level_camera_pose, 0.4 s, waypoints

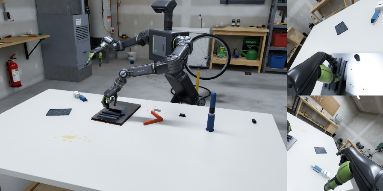R -366 458 1838, -22 94 -26, -62 -34 -70, 72, tips 15 -12 123, 15 106 123, 6 43 75, -10 40 66, -21 39 59. L -201 633 1477, 7 99 7, 96 -9 27, 38, tips 16 -29 126, 23 -81 127, 6 -82 125, -10 -40 61, -21 -40 55. Base. Camera 1476, 0 36 93, 100 0 0
R408615710478594474438466430072t500500500i500500500m500500500r500500500l500500500 L450658619507599507596491527038t500500500i500500500m500500500r500500500l500500500 B500500500

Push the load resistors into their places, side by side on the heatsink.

Ri500501500l500500499 L459659618508599509583488554054t499517498i501499498m501501500r500501505l500501504
